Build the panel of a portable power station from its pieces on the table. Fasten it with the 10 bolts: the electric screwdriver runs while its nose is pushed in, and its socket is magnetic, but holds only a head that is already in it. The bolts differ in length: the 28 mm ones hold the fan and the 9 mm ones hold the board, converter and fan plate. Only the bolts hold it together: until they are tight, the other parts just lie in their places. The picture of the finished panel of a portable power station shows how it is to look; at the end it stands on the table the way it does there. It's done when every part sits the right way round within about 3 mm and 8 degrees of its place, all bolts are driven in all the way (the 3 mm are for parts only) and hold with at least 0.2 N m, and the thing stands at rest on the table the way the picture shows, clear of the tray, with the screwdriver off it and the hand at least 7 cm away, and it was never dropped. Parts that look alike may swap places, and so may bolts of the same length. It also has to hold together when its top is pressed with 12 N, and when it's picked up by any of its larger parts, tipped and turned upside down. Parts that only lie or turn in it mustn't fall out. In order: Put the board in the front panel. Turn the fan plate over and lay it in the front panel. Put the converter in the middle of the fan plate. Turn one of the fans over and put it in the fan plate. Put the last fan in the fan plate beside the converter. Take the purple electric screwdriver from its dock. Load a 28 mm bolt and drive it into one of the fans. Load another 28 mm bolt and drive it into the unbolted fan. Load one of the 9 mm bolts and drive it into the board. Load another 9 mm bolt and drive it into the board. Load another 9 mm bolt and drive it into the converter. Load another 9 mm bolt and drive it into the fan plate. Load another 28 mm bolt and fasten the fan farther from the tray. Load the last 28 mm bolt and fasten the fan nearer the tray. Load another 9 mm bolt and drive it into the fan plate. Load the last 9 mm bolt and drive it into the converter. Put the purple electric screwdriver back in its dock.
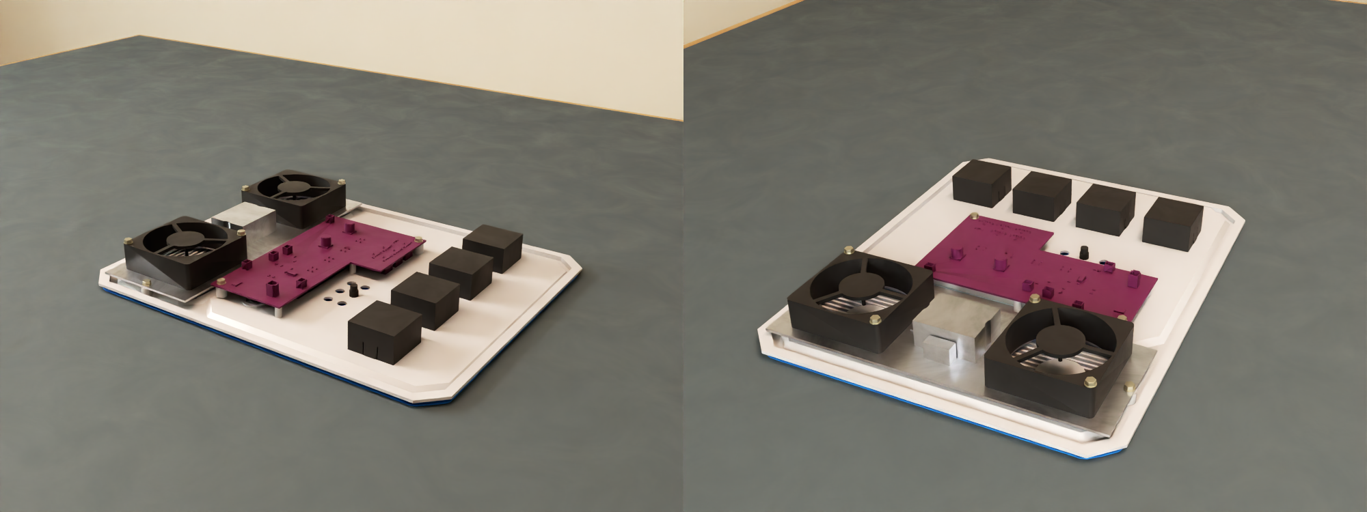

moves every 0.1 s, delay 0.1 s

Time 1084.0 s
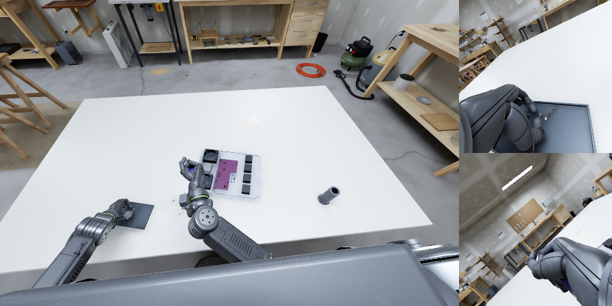C554 R466615317417507556556495583000t530554586i517532557m505530559r493524558l482523557e551629235 L406675297521597513554500416003t514472590i515449592m506464562r492466555l482467550e407608200 E494554

L502504500
hold
L501501499
Rr499511486
Li499500500
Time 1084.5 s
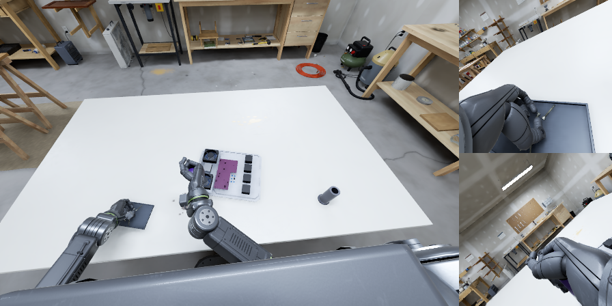C554 R466615317417507556556495583000t530555586i517532557m505530559r493524558l482523557e551629235 L406676297520597513554500416002t514472590i515449592m506464562r492466555l482467550e408609201 E494554

Rl499512481
Rl500512481
hold
R501499499 Lt500501501
Rl499511481
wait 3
Rl498511481 Lt500497499i500503499m500500499r500500499l500500499
Lm500500497r500500497l500500498
Rt498503498
Lt500498499i500502499m500500497l501500498
